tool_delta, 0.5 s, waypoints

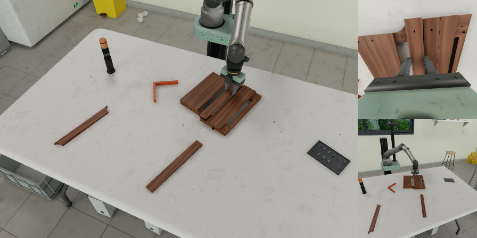R 225 1037 1034, -1 100 1, 74 1 -67, 35. Base. Camera 1849, -2 77 63, 100 3 0

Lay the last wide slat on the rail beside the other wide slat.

R501500509500500500487 B500500500
